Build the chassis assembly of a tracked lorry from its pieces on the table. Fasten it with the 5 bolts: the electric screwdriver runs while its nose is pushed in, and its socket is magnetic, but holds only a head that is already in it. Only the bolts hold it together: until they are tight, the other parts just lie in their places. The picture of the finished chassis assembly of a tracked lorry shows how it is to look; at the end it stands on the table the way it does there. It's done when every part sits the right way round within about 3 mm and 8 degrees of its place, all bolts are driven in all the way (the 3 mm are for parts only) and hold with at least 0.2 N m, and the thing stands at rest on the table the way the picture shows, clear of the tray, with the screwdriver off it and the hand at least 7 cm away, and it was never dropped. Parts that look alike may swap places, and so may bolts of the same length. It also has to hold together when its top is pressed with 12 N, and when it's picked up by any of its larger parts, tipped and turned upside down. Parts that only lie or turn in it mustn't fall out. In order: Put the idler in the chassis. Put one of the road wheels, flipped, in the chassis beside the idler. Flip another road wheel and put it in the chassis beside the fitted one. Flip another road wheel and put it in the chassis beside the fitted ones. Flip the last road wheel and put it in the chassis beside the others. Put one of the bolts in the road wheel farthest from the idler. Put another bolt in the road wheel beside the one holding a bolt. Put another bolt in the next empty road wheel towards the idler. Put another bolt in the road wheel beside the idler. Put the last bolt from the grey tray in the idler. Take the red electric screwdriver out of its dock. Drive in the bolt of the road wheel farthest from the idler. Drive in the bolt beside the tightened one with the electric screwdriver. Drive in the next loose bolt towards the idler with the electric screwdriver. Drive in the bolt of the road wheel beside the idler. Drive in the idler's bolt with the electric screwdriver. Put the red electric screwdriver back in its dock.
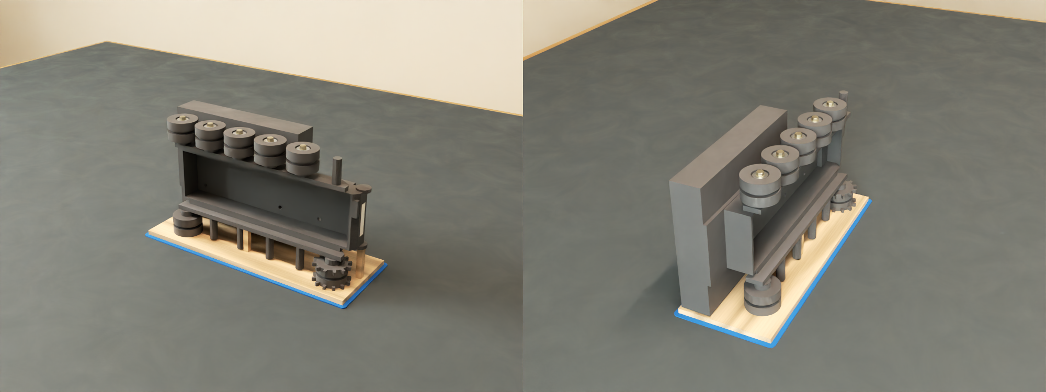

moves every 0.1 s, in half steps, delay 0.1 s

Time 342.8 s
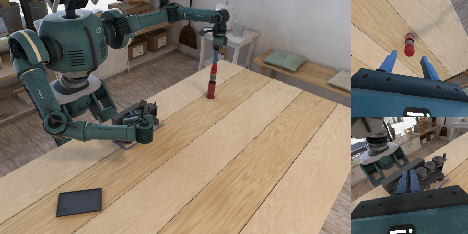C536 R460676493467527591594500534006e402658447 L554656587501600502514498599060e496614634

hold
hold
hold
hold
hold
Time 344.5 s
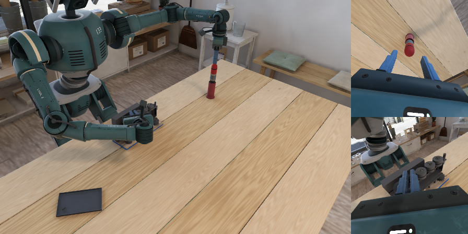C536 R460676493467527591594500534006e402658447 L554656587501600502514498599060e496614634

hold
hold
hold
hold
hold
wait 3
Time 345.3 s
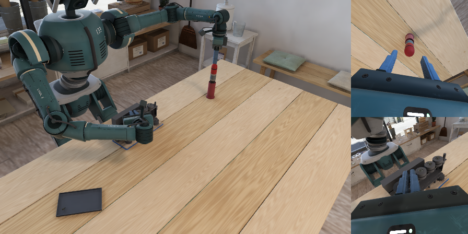C536 R460676493467527591594500534006e402658447 L554656587501600502514498599060e496614634

hold
hold
hold
hold
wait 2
R500506500498500500514
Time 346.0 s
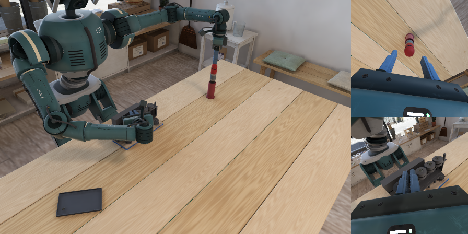C536 R460676493467527591594500534006e402658447 L554656587501600502514498599060e496614634

R500506500498500500506
hold
hold
R502496496
R505482484e503476486
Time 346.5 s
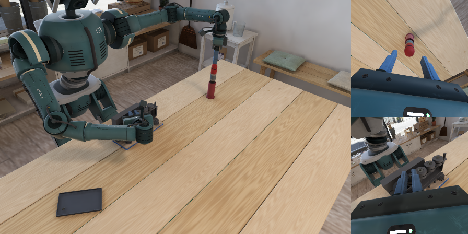C536 R460677493467527590594501534012e402658447 L554656587501600502514498599060e496614634

R502466466493504508500
R493462446478510525500
R482472435465518544512
R472490434455526557500
R466504434452532561500e459454454
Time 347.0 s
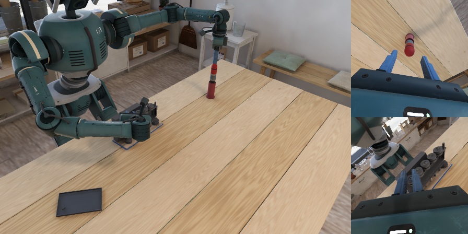C536 R457670479468539587592534519023e398648438 L554656587501600502514498599060e496614634

R462508436450536561500
R462506436452540559500
R462508434452544559500
R462510434451548557500
R462510436453550553500
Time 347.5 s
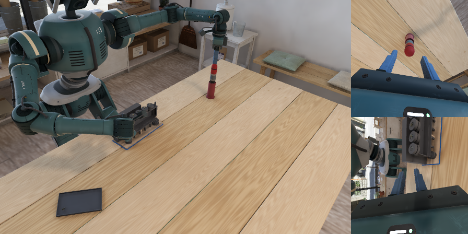C536 R447672464472557577563571470024e389639430 L554656587501600502514498599060e496614634

R462508436455554551500
R464506432455556549500
R464506430455560547500
R464506432457562543500
R464506434456566539500
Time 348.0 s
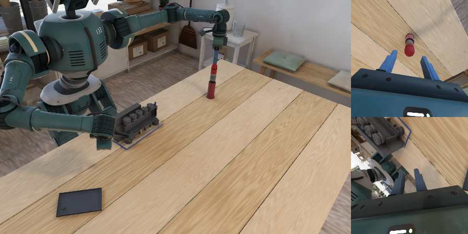C536 R436673444479577560495560420024e374628423 L554657587501600502514498599060e496614634

R464506434458568537500
R464504434460570533500e453468493
R464506432462572528500
R464504432464574526500
R464502434463576522500
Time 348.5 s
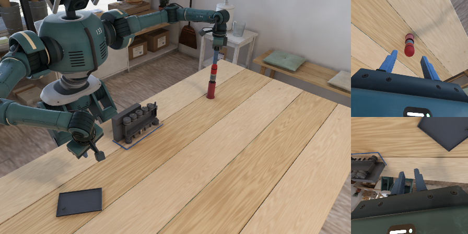C536 R426674428488591540432521430024e361621422 L554656587501600502514498599060e496615634

R464502434465578518500
R464504432467580514500
R464512430467580512500
R464526432468582508500
R468548438472578504500
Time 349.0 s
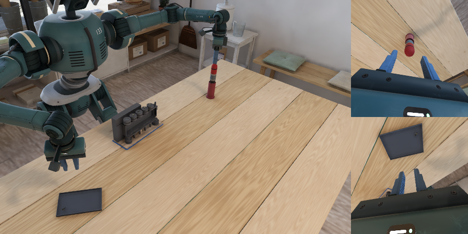C536 R417677411497599516400498492024e349619423 L554656587501600502514498599060e496615634

R470574444476570499500e470512506
R477590455480556499500
R482596471486540499500
R489592487492522498500
R496574494496510498500
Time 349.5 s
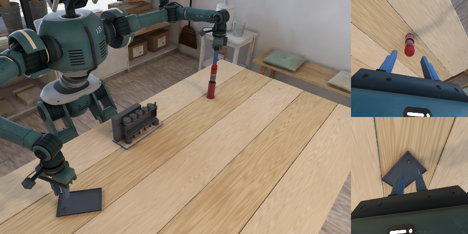C536 R412697401501600501407500536024e345623423 L554657587501600502514498599060e496613634

R500550498
R500528498
R500514498
R500508500
R500506500
